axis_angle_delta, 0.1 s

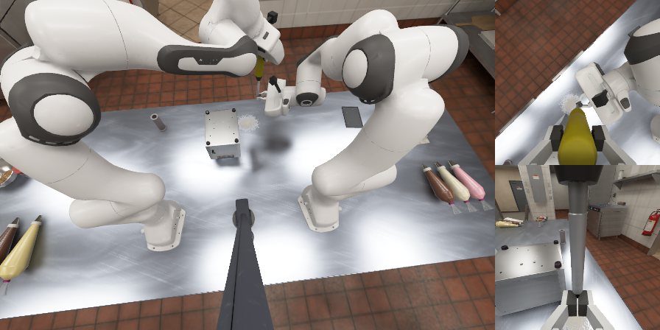R 524 -133 212, 25 96 -15, 97 -25 0, 2. L 528 -124 420, 33 -33 -88, -71 -70 0, 32. Camera -102 -6 889, 39 -4 -92, -11 -99 0

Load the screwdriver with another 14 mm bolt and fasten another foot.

right position: -0.1 -0.1 -0.2; rotation: 0.94 0.08 -0.34 0.1; gripper: 1.2
left position: 0.0 0.0 0.0; rotation: 0.30 0.95 -0.10 0.2; gripper: 0.0
